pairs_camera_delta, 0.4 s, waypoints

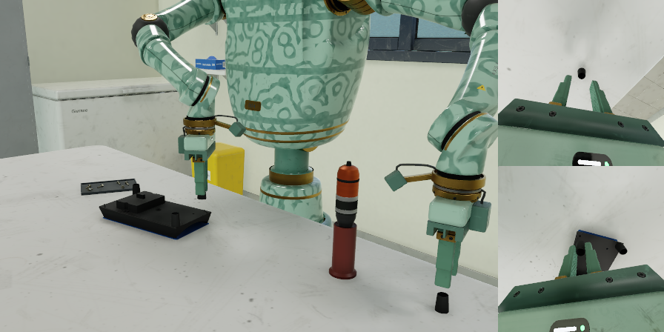R -103 47 1045, 0 97 25, -9 24 -97, 17. L 291 156 711, 0 97 26, 55 -21 81, 36. Base. Camera 395, 0 -97 -25

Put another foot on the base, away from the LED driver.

R: position x=+6 y=+12 z=+2 rotation rx=+1.3 ry=+0.1 rz=-0.5 grip=-16 | base forward=+0 left=+0 turn_left=+0.0
